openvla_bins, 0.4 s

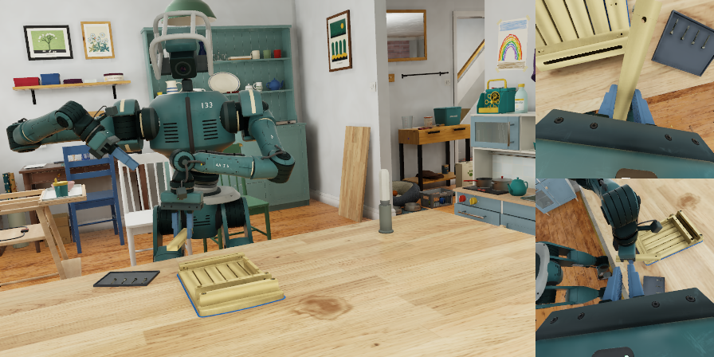R -372 -38 1315, 75 63 19, 13 15 -98, 12. L -240 156 1348, -1 99 15, -100 -2 7, 27. Base. Camera 447, -8 -98 -16

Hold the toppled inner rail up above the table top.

136 130 119 128 128 128 27 129 120 125 130 68 130 1 128 128 128
